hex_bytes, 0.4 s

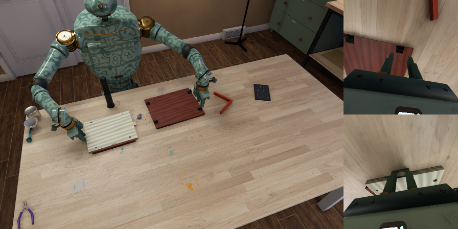R -500 1012 748, 24 97 9, -35 0 94, 24. L 155 957 951, 1 100 2, 34 2 -94, 36. Base. Camera 1030, -1 74 67, 100 1 0

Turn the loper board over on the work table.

7FE7FE81F8027F180295F800800800800800800AB3800800800
